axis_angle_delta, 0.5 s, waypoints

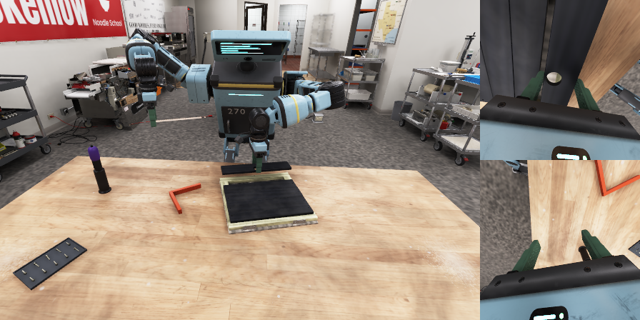R 441 -370 258, 0 0 -100, 94 34 0, 81. L 483 65 85, 0 0 -100, -97 -24 0, 59. Base. Camera 1392 51 594, -88 -6 -47, -7 100 1

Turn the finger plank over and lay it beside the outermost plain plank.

right position: 0.0 0.0 0.0
left position: 0.1 0.1 -0.8; gripper: 4.0
